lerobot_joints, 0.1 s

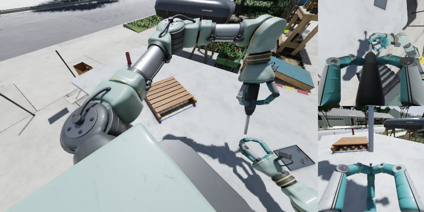R joints 27 40 -44 105 -80 35 -131, 494 -42 868, 33 93 -15, 79 -36 -50, 0, tips 0 -8 132, 7 4 132, -7 4 133. L joints 103 27 -94 82 -82 92 -54, 523 35 1036, -16 -46 -87, 22 -88 43, 28, tips 0 21 133, 19 -13 133, -18 -10 132. Torso joints 322. Base. Head 50 50. Camera 76 58 1352, 41 49 -77, 77 -64 0
{"right_j1.pos": 27.2, "right_j2.pos": 40.1, "right_j3.pos": -44.3, "right_j4.pos": 105.0, "right_j5.pos": -79.8, "right_j6.pos": 35.0, "right_j7.pos": -131.4, "right_grip.pos": 0, "right_thumb_x.pos": 0.0, "right_thumb_y.pos": -7.6, "right_thumb_z.pos": 132.4, "right_index_x.pos": 6.9, "right_index_y.pos": 4.0, "right_index_z.pos": 132.0, "right_middle_x.pos": -7.0, "right_middle_y.pos": 4.0, "right_middle_z.pos": 132.6, "left_j1.pos": 102.8, "left_j2.pos": 26.8, "left_j3.pos": -93.6, "left_j4.pos": 81.6, "left_j5.pos": -82.2, "left_j6.pos": 91.7, "left_j7.pos": -54.3, "left_grip.pos": 19, "left_thumb_x.pos": 0.0, "left_thumb_y.pos": 21.4, "left_thumb_z.pos": 132.7, "left_index_x.pos": 19.0, "left_index_y.pos": -13.3, "left_index_z.pos": 132.6, "left_middle_x.pos": -18.2, "left_middle_y.pos": -10.1, "left_middle_z.pos": 132.2, "t1.pos": 322.5, "forward.pos": 0.0, "left.pos": 0.0, "turn_left.pos": 0.0, "pan.pos": 50.1, "tilt.pos": 50.5}

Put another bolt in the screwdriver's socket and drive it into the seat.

{"right_j1.pos": 27.2, "right_j2.pos": 40.1, "right_j3.pos": -44.3, "right_j4.pos": 105.0, "right_j5.pos": -79.8, "right_j6.pos": 35.0, "right_j7.pos": -131.4, "right_grip.pos": 0, "right_thumb_x.pos": 0.0, "right_thumb_y.pos": -5.4, "right_thumb_z.pos": 131.4, "right_index_x.pos": 2.9, "right_index_y.pos": -0.8, "right_index_z.pos": 127.1, "right_middle_x.pos": -2.1, "right_middle_y.pos": 1.2, "right_middle_z.pos": 129.3, "left_j1.pos": 102.4, "left_j2.pos": 27.0, "left_j3.pos": -93.4, "left_j4.pos": 82.2, "left_j5.pos": -82.2, "left_j6.pos": 91.2, "left_j7.pos": -53.9, "left_grip.pos": 9, "left_thumb_x.pos": 0.0, "left_thumb_y.pos": 4.3, "left_thumb_z.pos": 121.2, "left_index_x.pos": -1.8, "left_index_y.pos": 0.0, "left_index_z.pos": 116.6, "left_middle_x.pos": 1.0, "left_middle_y.pos": 1.8, "left_middle_z.pos": 117.2, "t1.pos": 322.7, "forward.pos": -0.1, "left.pos": 0.0, "turn_left.pos": 0.0, "pan.pos": 49.9, "tilt.pos": 50.5}
